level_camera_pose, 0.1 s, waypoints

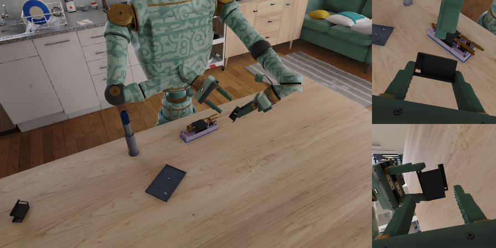R 128 569 821, 75 50 -45, -56 83 -1, 60. L 193 585 788, -76 64 12, 37 26 89, 57. Base. Camera 1517, -3 63 78, 100 5 0
R532642455575550455444583499060 L548646447424564512537526589057 B500500500

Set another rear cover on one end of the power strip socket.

R532642455574550455444583499048 L548646447424564512537526589047
